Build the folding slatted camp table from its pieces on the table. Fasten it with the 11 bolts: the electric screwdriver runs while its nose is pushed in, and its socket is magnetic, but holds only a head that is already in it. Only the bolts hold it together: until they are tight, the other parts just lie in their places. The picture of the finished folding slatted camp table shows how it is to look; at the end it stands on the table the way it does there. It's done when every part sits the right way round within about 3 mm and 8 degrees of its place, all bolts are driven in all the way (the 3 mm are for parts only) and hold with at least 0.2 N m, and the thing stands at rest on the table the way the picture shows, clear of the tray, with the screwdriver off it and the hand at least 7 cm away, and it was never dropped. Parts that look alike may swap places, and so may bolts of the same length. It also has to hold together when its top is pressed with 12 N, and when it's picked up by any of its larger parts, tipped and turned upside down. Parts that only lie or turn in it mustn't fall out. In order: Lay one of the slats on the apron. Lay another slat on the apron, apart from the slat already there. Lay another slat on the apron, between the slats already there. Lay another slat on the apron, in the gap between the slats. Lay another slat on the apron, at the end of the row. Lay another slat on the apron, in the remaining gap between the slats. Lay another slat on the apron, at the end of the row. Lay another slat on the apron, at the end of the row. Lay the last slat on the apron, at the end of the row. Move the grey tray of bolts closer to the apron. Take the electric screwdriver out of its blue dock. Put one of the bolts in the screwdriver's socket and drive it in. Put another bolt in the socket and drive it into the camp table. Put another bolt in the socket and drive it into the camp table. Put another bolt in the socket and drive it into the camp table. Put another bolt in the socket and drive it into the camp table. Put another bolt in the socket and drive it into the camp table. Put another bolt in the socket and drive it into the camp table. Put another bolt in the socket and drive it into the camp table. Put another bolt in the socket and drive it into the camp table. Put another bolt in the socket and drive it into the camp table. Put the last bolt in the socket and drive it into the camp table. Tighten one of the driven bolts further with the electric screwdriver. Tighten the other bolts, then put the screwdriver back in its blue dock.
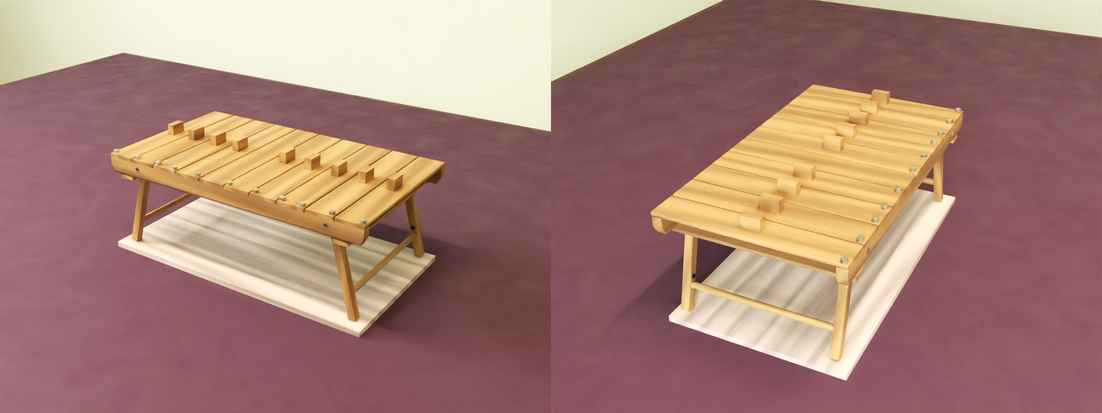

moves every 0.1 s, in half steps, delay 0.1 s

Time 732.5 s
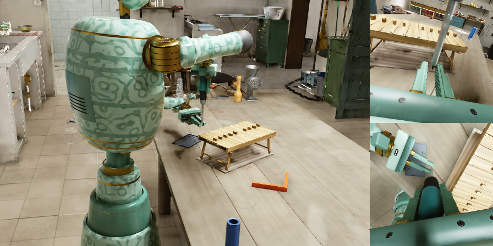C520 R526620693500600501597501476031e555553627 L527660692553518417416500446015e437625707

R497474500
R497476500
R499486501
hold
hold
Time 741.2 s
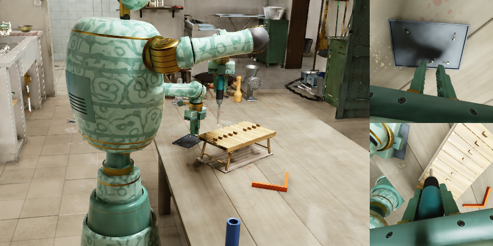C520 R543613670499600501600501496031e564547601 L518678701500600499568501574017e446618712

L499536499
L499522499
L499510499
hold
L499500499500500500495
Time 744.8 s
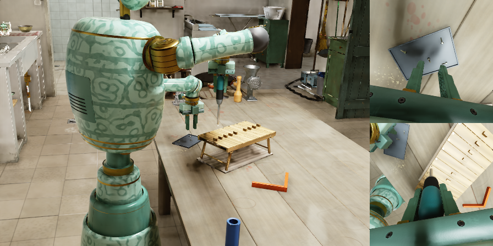C520 R543613670499600501600501496031e564547601 L513671706501600499591500541028e442616719

L499500499500500500497
hold
hold
L500498500
hold
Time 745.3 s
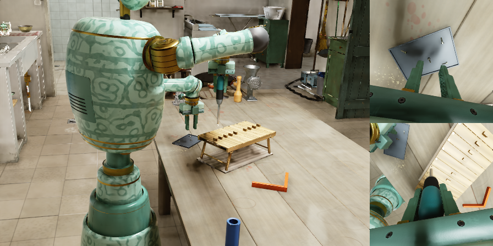C520 R543613670499600501600501496031e564547601 L513671706501600499591500541030e442616718

hold
hold
hold
hold
hold
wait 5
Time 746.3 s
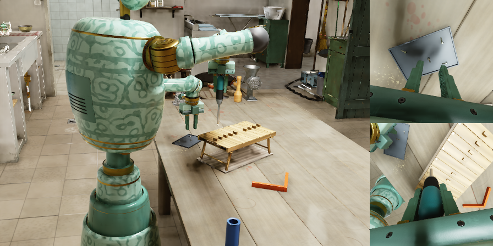C520 R543613670499600501600501496031e564547601 L513671706501600499591500541030e442616718

hold
hold
hold
hold
hold
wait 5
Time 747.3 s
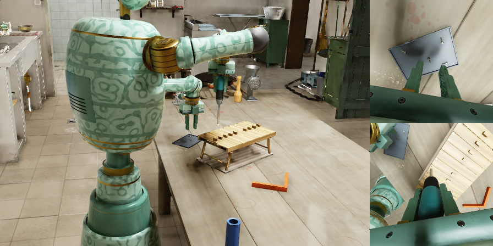C520 R543613670499600501600501496031e564547601 L513671706501600499591500541030e442616718

hold
hold
hold
hold
hold
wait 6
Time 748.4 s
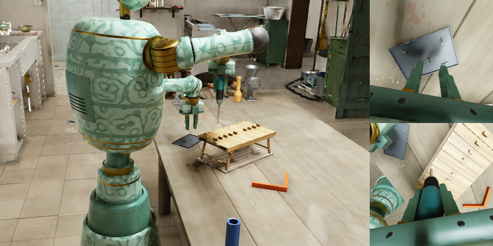C520 R543613670499600501600501496031e564547601 L513671706501600499591500541030e442616718

hold
hold
hold
hold
hold
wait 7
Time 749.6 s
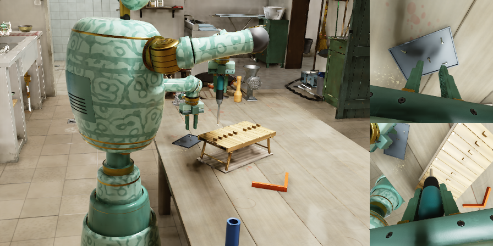C520 R543613670499600501600501496031e564547601 L513671706501600499591500541030e442616718

L499500499500496500495
R501500501 L500506494500482500500
R501502501 L503516489500464500500
R500506503 L507528488500442500495
R498508504 L510536488500432500500
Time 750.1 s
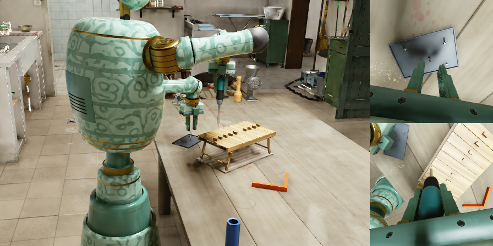C520 R543613671499600501600501496031e564547602 L514673705501600499584500554025e442617717

R498510504 L507542488500444500495
R501510501 L503540489500466500500
R500506500 L502528493500486500495
R499502499 L500516494
hold
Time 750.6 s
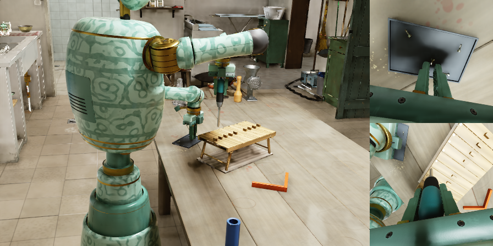C520 R543617672499600501600501496031e564549603 L516683702500600499556501583010e445620711

L499500499501500499500
hold
hold
L500498500500500500503
L500498500500500500503
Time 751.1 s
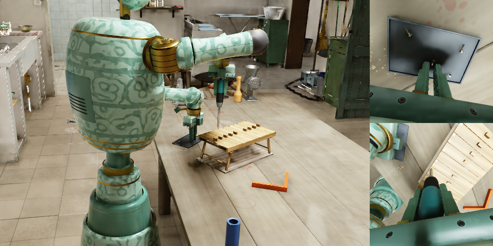C520 R543617671499600501600501496031e564549603 L516684702501600500556500583010e444620710

L500498500500500500497
R500498500
R500500500
R500502500
R499502501
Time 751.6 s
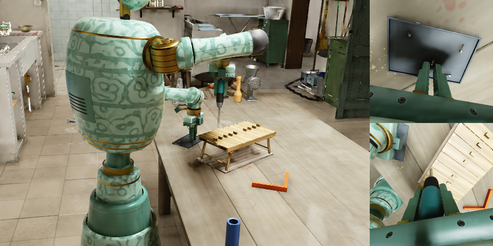C520 R543617671499600501600501496031e564549603 L516684702501600499556500583009e445620710

R499502501
R497502500 L499500499500500500503
L499500499500500500503
R499500499 L500500500500500500496
R500500497 L499498501
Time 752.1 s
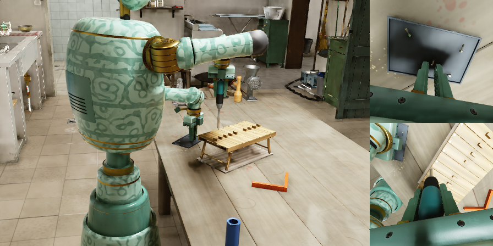C520 R543618672499600501600501496031e564550603 L516684702501600499556500583012e445620710

R500500497
R501500499
R501500501
R501500501
R499500501500498497500
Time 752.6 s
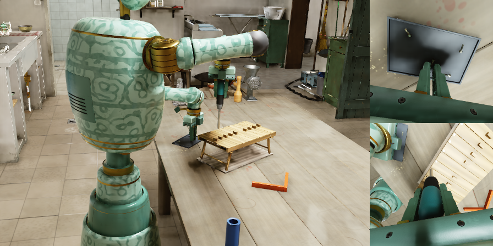C520 R543619672499600502600501496031e565550603 L516684702501600499556500583006e445620711

R497502500
hold
hold
hold
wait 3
Re503514497
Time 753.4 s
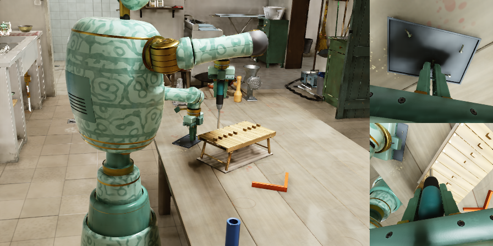C520 R543619672500600501600500497031e564550603 L516684702501600499556500583006e445620711

Le499504496
L500500500
hold
hold
hold
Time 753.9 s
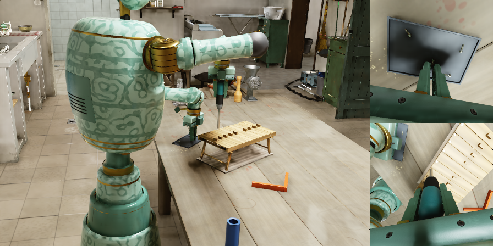C520 R543619672500600501600500497031e565551603 L516684702501600499555500583006e444620710

hold
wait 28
R499506499
R499508499
R499508499
R499508499
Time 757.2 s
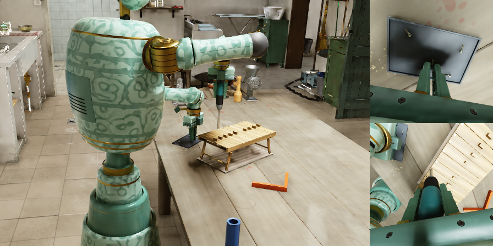C520 R543619672500600501600500497031e565552603 L516684702501600499556500583006e444620710

hold
hold
hold
hold
hold
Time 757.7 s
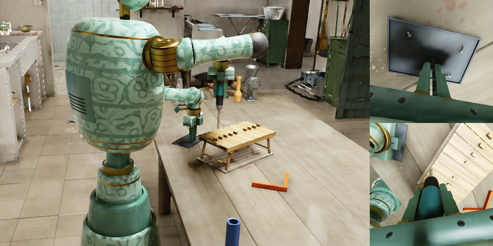C520 R543620672500600502600500497031e565552603 L516684702501600499556500583006e444620710

hold
R501506499
R501508499
hold
R499506499
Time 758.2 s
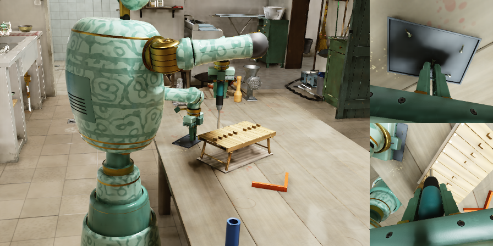C520 R543620672500600502600500497031e565552603 L516684702501600499556500583006e444620710

R499506499 L500498503
R499508499 L500502503
L501508501
L500510497
L499508499
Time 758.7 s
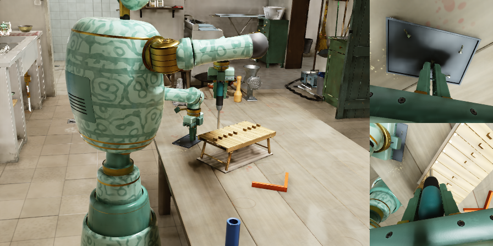C520 R543620672500600502600500497031e565552603 L516684702501600499555500583006e445620710

hold
R500508500 L500502500
hold
hold
hold
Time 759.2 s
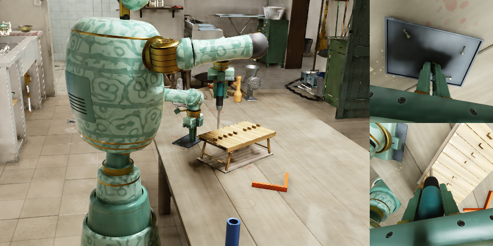C520 R543620672500600501600500497031e565552603 L515686702501600499556500583006e445620709

hold
R500508497
L500500500500500500497
hold
R500508500
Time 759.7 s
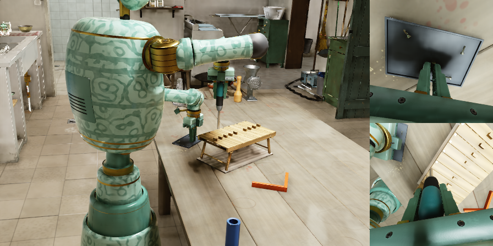C520 R543621671500600502600500497031e565552603 L515686702501600499556500583002e445620709

L500496500
L501490499
L502476496499494499500
L499462490497486497500
L496448479495470494500
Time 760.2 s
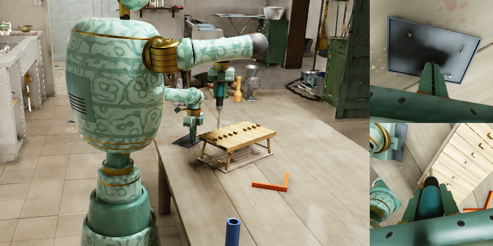C520 R543621672500600501600500497031e565552603 L516683702501600499554500584002e444620710

R499508499 L498438466489448491500
L500438456485430490500
L503444451482420490500
L507452446478414491500
L510456444473412492500
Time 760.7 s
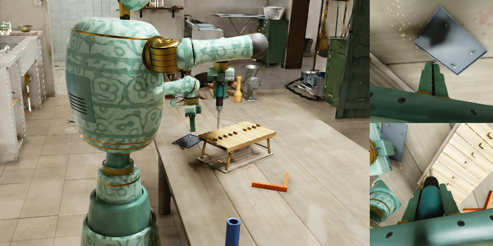C520 R543621672500600502600500497031e565552603 L516668692513599493507507600002e439624709

L512462442469414493500
R500508500 L513466441468414495500
L512470440465414497500e488526443
L512472440460418499500
R500508497 L515474437458418501500
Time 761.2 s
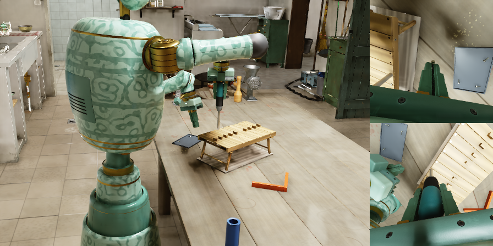C520 R543621672500600501600500497031e565552603 L520657677529594482435533568002e436630698

L519474436456420503500
L521476434457426504500e493510440
L521480431457432504500e497504467
L521490434465446503500e498502483
L520504437474462502500e503500492
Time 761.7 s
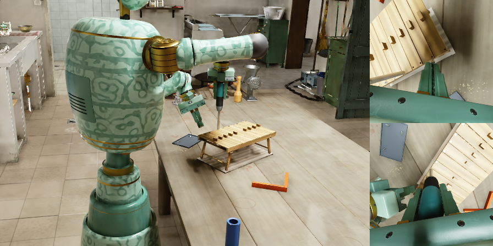C520 R543621671500600502600500497031e565553603 L525651659544585473411544493002e435633683

L516514450486480502500e507498499
L511520468
L506520483497498500500
L502516493
L499510496
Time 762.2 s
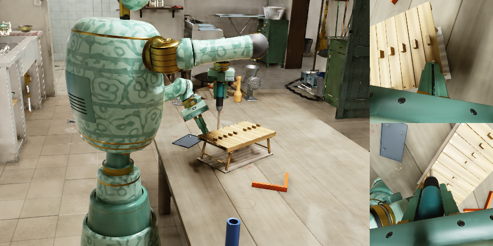C520 R543621672500600502600500497031e565553603 L529655648548582470413540470002e435633680

L497508497
hold
hold
hold
hold
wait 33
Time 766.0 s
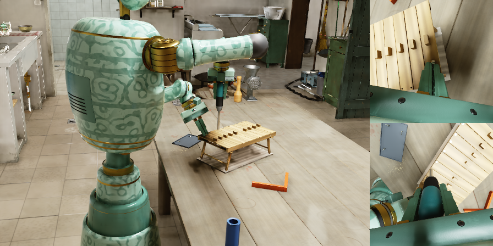C520 R543621672500600502600500497031e565553603 L529655648549582471414541470002e435634680

hold
hold
hold
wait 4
R499504499
R499500499
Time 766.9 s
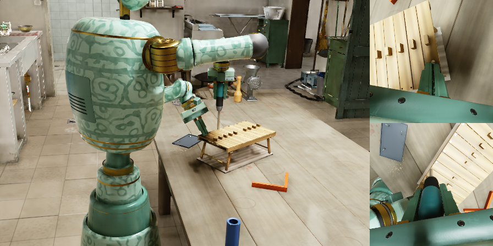C520 R543621672500600502600500497031e565553603 L529655648549582471414541470002e435634680

R500494500
R501486499
R500478497
R499472499
R497476500 L499502499
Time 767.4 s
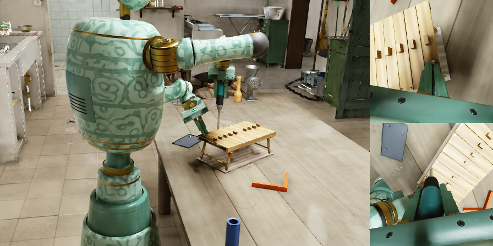C520 R543618671500600502600500497031e565551602 L529655648549582470414541470002e435634680

R497484500 L497496503
R499492499 L497490508
L498486527493500498500
L500482547486498497500
R499496501500502500500 L499490566472498496500
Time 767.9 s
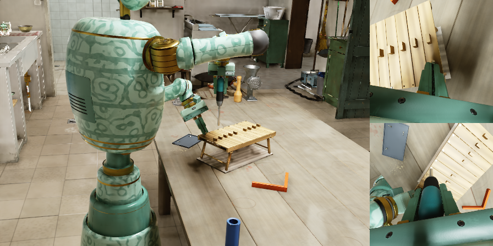C520 R543615671500600502600500497031e565549602 L529654650549581469414540470002e434634682

R497494503 L497498579459496494500
R488490511500510500500 L494504588448496494500
R477486525500520500500 L496506589441496495500
R462486544500534500500 L496510589436498496500
R447488563500546500500 L494514588432500498500
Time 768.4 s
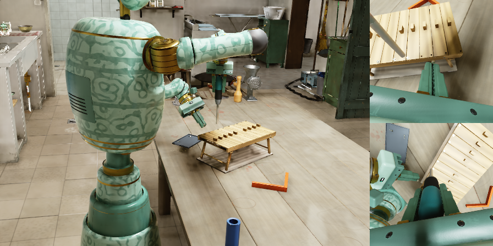C520 R540613674500600502599500489031e564549605 L528653671554561442417529453002e427634694

R441496569500552500500 L497520579435502498500
R446506565500548500500 L502524567445502500500
R459512547500538500500 L504524545459502500500
R474512530503524500500 L502522526476502501500
R487508515503512500500 L498514510490502501500
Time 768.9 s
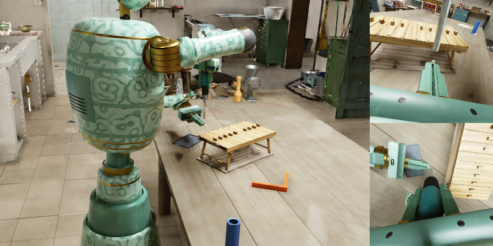C520 R527614690501600500586499449031e557551624 L527658691554522419416503445002e435628704

L497506503497500503500
R497498500500502500500
R499498499
hold
hold
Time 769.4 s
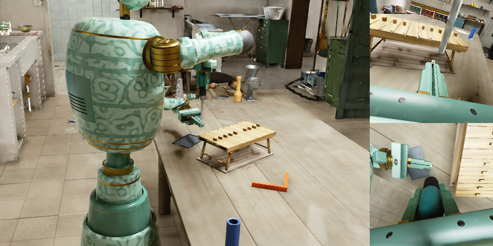C520 R525615692501600501583500444031e556553626 L527660692553518417416499446002e438626705

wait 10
R500500500
R503504503
R503506506
R501508504
R500512503
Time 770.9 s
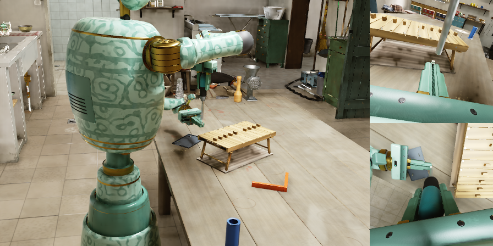C520 R526616692501600501583500444031e555553627 L527660692553518417416499446002e438626705

R500512503
R500508503
R500504500
R501502499500492500500
R501502499500476500500
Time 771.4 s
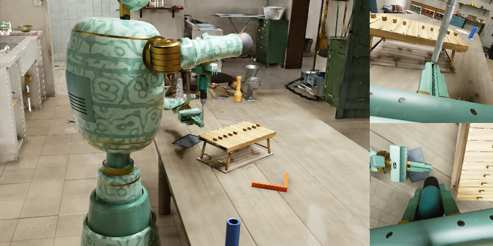C520 R526620693501600501583500444031e555555627 L527660692553518417416499446002e438626705

R500502500500456500500
R497502500500434500500
R496500501501422499500
R496500498500418500500
R497500497500416500500
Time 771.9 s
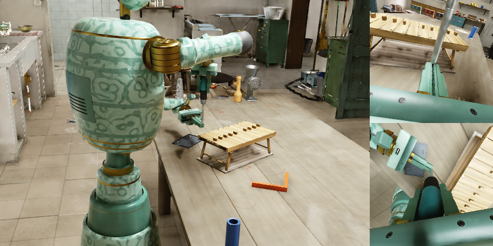C520 R526620693500600501599500488031e555553628 L527660692553518417416499446002e438626705

R499500493501416501500
R500500494501418501500
R503500497499418501500
R501500501497442500500
R498502504499490499500 L500498500499500499500
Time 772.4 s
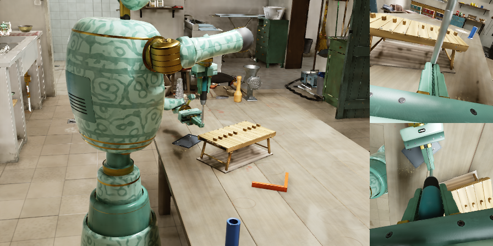C520 R526621693499600502579500561031e555550627 L527661692553519417416499446002e438626705

R497502503500536500500
R499502501500566500500e503520500
R497500500501580501500
R497502497501584501500 L500496500
R497502497501586501500
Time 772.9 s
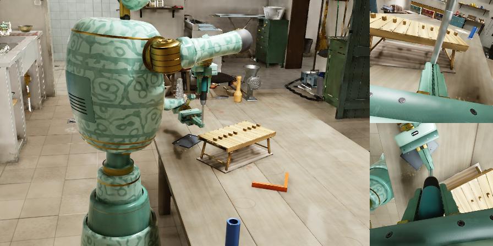C520 R526621693500600501597500525031e555553627 L527661692553518417416499446002e438626705

R500502497500586500500
R499502499500576500500
R499502499500560500500
R499500499500528500500
R497500497499484501500
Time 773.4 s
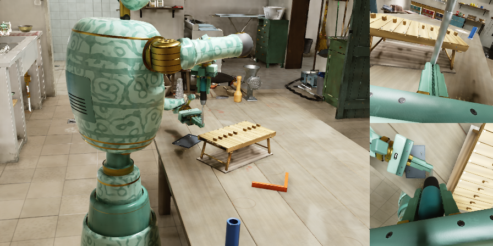C520 R526621693501600502593500463031e555556627 L527661692553518417416499446002e438626705

R497500497499466501500
hold
R499500499
hold
hold
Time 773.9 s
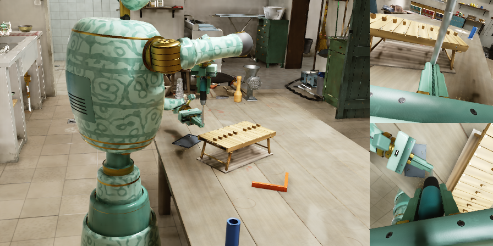C520 R526621693500600502597500475031e555555627 L527661692553518417416499446002e438626705

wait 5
R499500499
R500498500 L500498500500500500513
hold
hold
hold
R500494500501498499500
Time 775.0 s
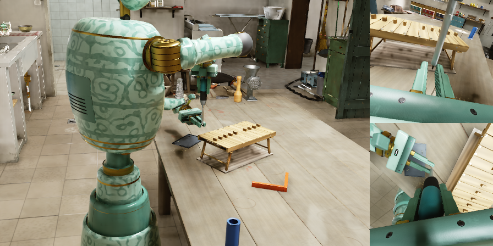C520 R526621693500600501597500475031e555555627 L527660692553518417416499446015e438626705

R500490500
R500486500
R497480500
R497474500
R499480501
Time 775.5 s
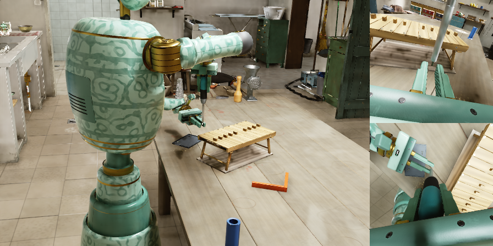C520 R526619693500600502597500476031e555554627 L527660692553518417416499446015e438626705

hold
hold
R499498499
hold
hold
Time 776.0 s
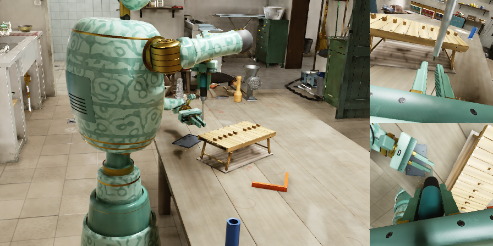C520 R526617694500600502597500476031e555552627 L527660692553518417416499446015e438626705

hold
hold
hold
hold
hold
hold
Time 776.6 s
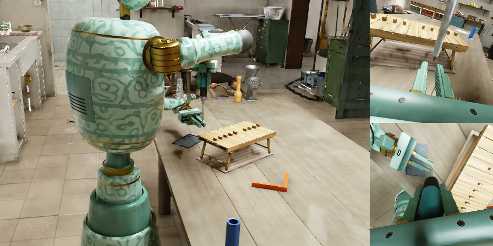C520 R526617694500600502597500476031e555552627 L527660692553518417416499446015e438626705

hold
hold
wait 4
R502496496 L497498500501500499500
R505490487500498500500 L493496504504500496500
R509484475500496500500 L488496508512504489500
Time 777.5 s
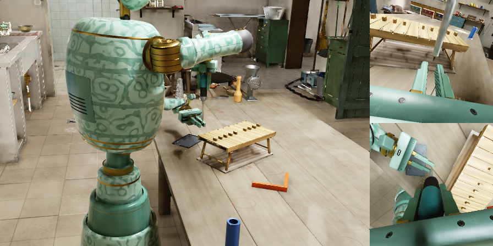C520 R526617693500600502597500476031e555552627 L527660692553518417416500446015e438626705

R516478458500492500500 L485494511525508474500
R525478439500486500500 L486494508540514460505
R531482422500484500500 L486500502553520448500
R531488413499482501500 L487504498561524440500
R527494420499484501500 L487506498564528437500e488510484
